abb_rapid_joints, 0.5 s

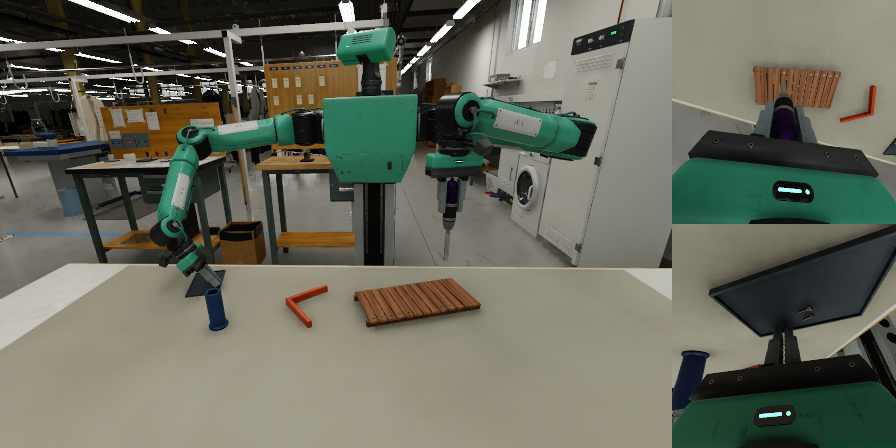R joints 83 66 -121 81 -47 59 68, 512 -441 20, -13 54 -83, -97 -24 -1, 4. L joints 83 47 -73 108 89 -103 76, 560 227 292, 0 0 -100, 28 -96 0, 29. Torso joints 649. Base. Camera 1316 118 515, -92 -20 -33, -19 98 -4
T_ROB_R: MoveAbsJ [83.0,66.3,-120.6,81.3,-46.5,59.1,67.5], vmax, fine, tool0;
T_ROB_R: g_MoveTo 4.0;
T_ROB_L: MoveAbsJ [83.0,47.0,-72.9,107.6,88.7,-102.7,76.0], vmax, fine, tool0;
T_ROB_L: g_MoveTo 29.2;
Set_torso [649.0];
Set_base [0.0,0.0,0.0];

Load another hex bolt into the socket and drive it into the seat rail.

T_ROB_R: MoveAbsJ [83.5,66.4,-120.9,81.4,-47.8,58.8,68.2], vmax, fine, tool0;
T_ROB_R: g_MoveTo 14.0;
T_ROB_L: MoveAbsJ [83.1,47.0,-72.8,107.6,88.8,-102.7,76.0], vmax, fine, tool0;
T_ROB_L: g_MoveTo 0.3;
Set_base [0.0,0.1,0.0];
